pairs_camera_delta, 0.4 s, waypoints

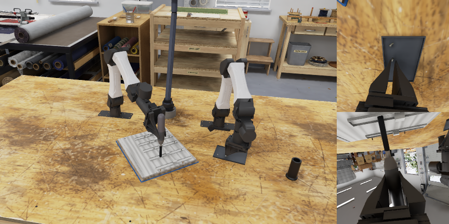R -31 101 1171, 53 66 -53, 82 -26 50, 31. L 272 189 1251, -2 87 49, 55 -40 74, 11. Camera 798, 2 -87 -49

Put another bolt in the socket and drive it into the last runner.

R: position x=+0 y=+0 z=+0 rotation rx=+0.0 ry=-0.1 rz=+0.0 grip=-4 | L: position x=+3 y=-4 z=-5 rotation rx=+0.0 ry=+0.1 rz=+0.1 grip=+1
